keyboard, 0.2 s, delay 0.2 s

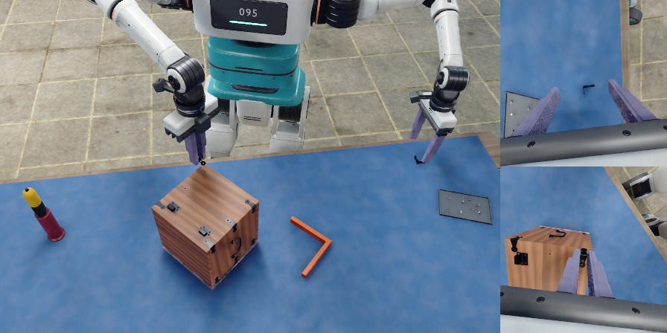R -128 844 717, 0 100 -1, 65 0 76, 14. L 531 1012 902, -5 100 -5, -16 4 99, 90. Base. Camera 1091, 0 78 63, 100 -1 0

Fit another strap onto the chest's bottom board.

R> x5 L> f1
